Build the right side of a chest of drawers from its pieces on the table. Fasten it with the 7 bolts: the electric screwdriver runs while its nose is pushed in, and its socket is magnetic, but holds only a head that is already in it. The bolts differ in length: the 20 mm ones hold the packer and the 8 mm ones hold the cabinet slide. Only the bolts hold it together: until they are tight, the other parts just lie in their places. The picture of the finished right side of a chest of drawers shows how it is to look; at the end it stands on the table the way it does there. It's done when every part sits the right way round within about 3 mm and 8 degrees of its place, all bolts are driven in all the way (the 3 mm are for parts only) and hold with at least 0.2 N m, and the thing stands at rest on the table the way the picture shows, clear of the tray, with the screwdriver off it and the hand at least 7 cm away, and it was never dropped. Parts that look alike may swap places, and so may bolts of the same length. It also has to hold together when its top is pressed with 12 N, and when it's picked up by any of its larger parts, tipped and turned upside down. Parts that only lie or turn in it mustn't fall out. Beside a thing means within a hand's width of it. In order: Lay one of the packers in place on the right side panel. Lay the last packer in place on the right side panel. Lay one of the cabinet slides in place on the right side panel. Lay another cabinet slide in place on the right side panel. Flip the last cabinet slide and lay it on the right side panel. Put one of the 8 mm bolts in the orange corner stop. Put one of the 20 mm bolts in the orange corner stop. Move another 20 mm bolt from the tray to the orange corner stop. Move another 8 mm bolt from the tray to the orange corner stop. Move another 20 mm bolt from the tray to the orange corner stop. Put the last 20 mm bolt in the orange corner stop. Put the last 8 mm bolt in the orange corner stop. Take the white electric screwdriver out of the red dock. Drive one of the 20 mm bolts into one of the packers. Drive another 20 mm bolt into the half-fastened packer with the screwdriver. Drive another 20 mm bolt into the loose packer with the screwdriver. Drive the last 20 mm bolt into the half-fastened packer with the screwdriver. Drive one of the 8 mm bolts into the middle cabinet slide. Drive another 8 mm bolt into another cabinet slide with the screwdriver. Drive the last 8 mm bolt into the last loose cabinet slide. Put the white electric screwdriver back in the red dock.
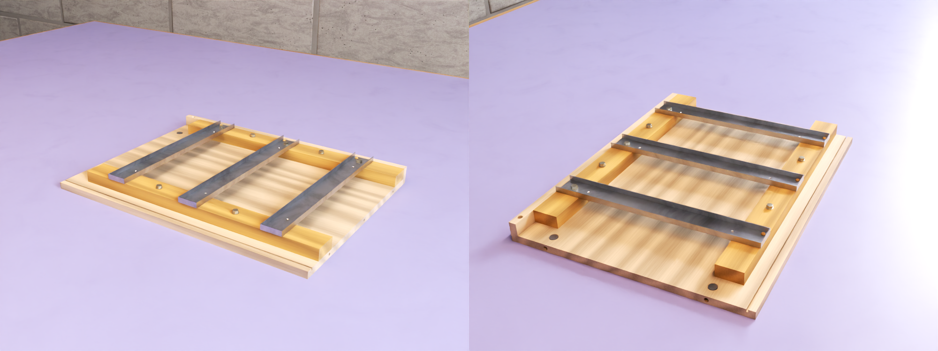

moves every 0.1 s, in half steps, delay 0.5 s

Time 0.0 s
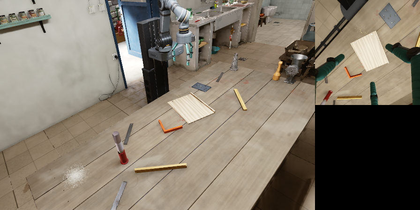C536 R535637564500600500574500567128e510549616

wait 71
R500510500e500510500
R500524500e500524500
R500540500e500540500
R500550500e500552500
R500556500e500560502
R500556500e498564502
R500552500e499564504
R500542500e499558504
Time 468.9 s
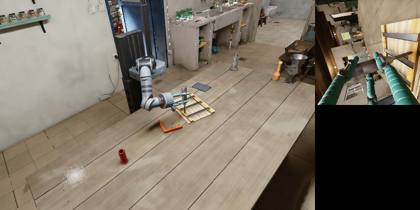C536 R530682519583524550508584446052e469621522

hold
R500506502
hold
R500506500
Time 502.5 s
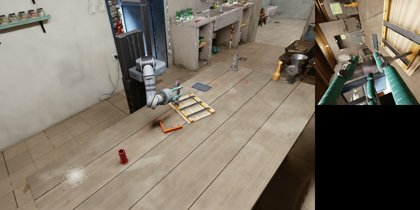C536 R521682541561524575525584452052e473619523

hold
hold
hold
hold
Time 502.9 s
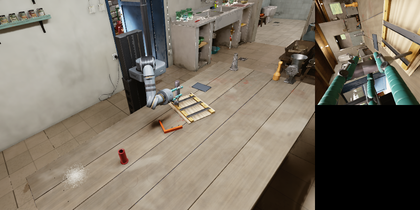C536 R521683541561524575525584452052e473619522

hold
R500506500
hold
hold
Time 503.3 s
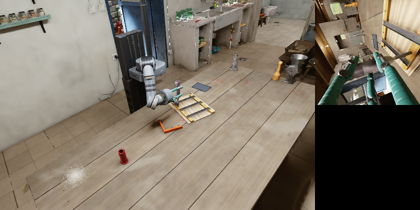C536 R521683541561524575525584452052e473619522

hold
hold
hold
hold
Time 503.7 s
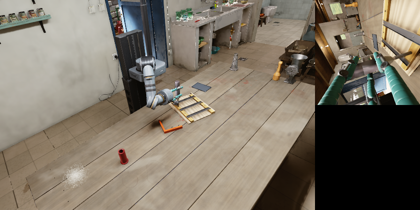C536 R521683541561524575525584452052e473620522

R500506500
hold
hold
hold
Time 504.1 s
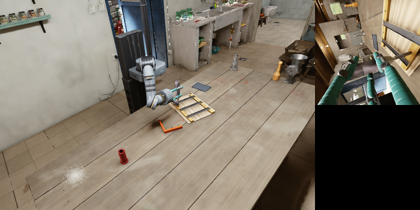C536 R521683541561524575525584452052e473620522

hold
hold
R500506500
hold
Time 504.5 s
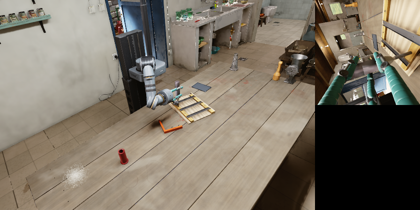C536 R521683541561524575525584452052e473620522

hold
hold
hold
hold
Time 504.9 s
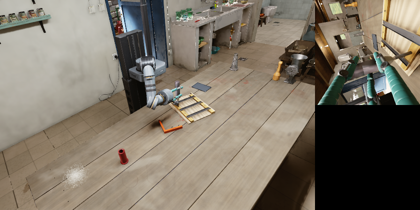C536 R521683541561524575525584452052e473620522

hold
hold
hold
hold
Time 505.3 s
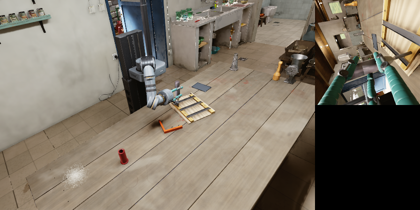C536 R521683541561524576525584452052e473620522

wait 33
R500504502
hold
R503502503496500501500
R505500505494500501500
R508498508493498504500
R511498514489498507500
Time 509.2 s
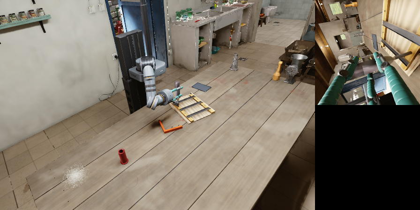C536 R521683541561524575525584452052e473620522

R517500519484500510500
R520502524480500513500
R523504528479500515500
R525506529477498517500
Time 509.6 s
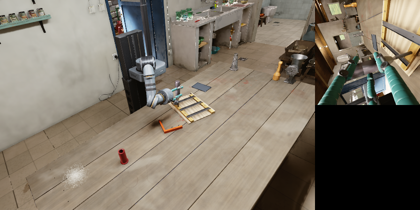C536 R521683542561526575524584451052e473618523

R525508531477498517500
R525510531477498517500
R525512531475500518500
R525512529475500518500
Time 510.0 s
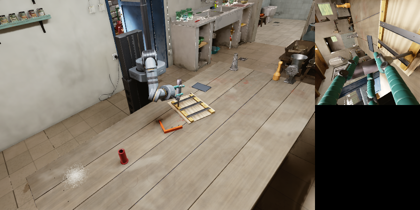C536 R524683546559539571517580442052e478608529

R523512528476498520500
R520504526476498520500
R517496523476500520500
R512492510478500519500
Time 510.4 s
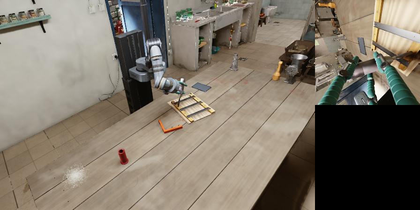C536 R530686553550562561505568427052e488593546

R508494492478500519500
R502502465480500519500
R496512444480500519500
R490524426479500517500
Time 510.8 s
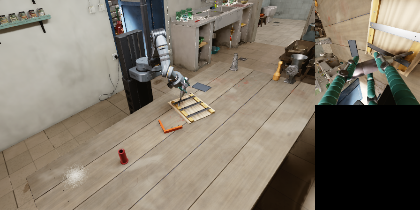C536 R535688558541577549497555417052e494586558

R487530417477500517500
R484530411475502518500
R484530411475502518500
R483532414477502517500
